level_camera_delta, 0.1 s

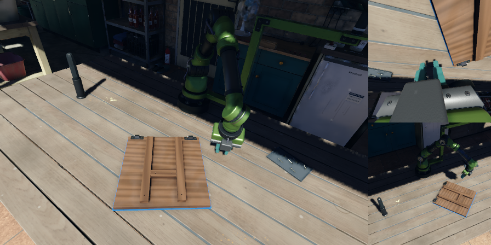R 174 503 497, 7 95 32, -98 0 22, 20. Camera 593, 5 62 78, 100 -8 0

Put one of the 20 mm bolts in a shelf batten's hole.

R546499508511509497500
